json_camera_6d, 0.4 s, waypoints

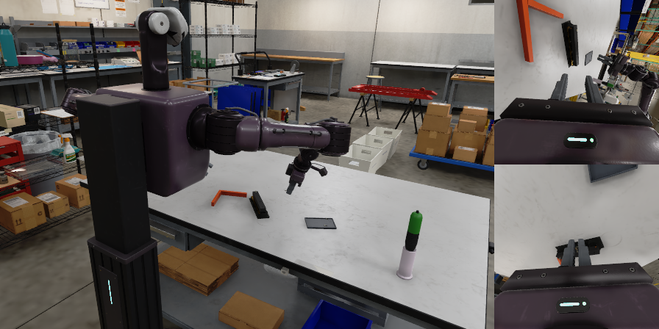R 173 104 1454, -27 76 59, -23 55 -81, 6. L -166 20 1504, 85 53 7, 52 -78 -36, 32. Base. Camera 719, 2 -94 -35
{"right": {"position": [0.173, 0.104, 1.454], "rotation": [0.936, 0.350, -0.030, -0.230, 0.547, -0.805], "gripper": 0.006}, "left": {"position": [-0.166, 0.020, 1.504], "rotation": [0.136, -0.337, 0.932, 0.516, -0.779, -0.357], "gripper": 0.032}, "base": [0.000, 0.000, 0.000]}

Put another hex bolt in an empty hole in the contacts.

{"right": {"position": [0.151, 0.099, 1.466], "rotation": [0.899, 0.015, 0.437, 0.299, 0.708, -0.639], "gripper": 0.000}, "left": {"position": [-0.166, 0.020, 1.504], "rotation": [0.136, -0.336, 0.932, 0.515, -0.779, -0.357], "gripper": 0.032}, "base": [0.000, 0.000, 0.000]}
